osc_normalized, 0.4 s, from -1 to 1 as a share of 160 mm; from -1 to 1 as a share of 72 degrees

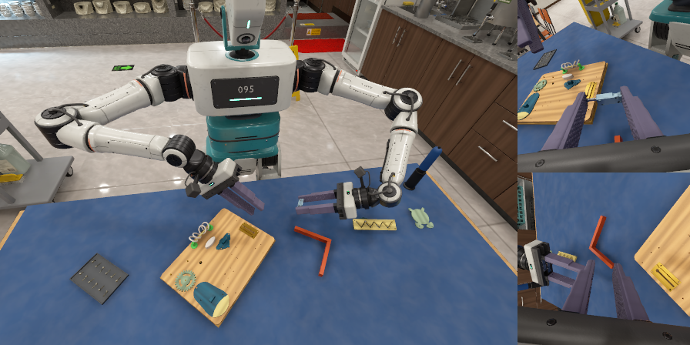R 436 -15 215, 24 67 -70, -18 -68 -71, 28. L 394 147 136, -30 -85 -43, -86 44 -26, 52. Base. Camera 804 -82 768, -67 13 -73, 17 99 2

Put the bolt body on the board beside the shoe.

[0.010, 0.029, -0.019, 0.004, -0.002, 0.002, 0.57, 0.266, -0.510, 0.167, -0.203, 0.214, 0.044, 0.34, 0.000, 0.000, 0.000]
